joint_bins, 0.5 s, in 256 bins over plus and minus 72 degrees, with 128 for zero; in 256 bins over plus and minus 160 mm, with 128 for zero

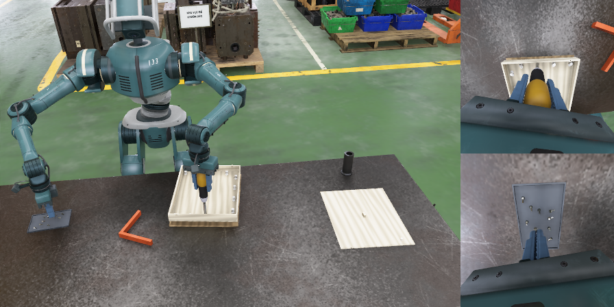R joints 65 51 -81 77 -103 76 98, 513 -348 42, 1 0 -100, -95 -31 -1, 2. L joints 83 31 -83 62 -97 90 8, 592 231 174, 0 0 -100, -39 -92 0, 36. Torso joints 398. Base. Camera 1708 281 1035, -84 4 -55, 7 100 -4

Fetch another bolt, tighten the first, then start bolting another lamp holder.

128 128 128 128 128 129 128 0 129 128 128 128 128 129 129 0 128 128 128 128
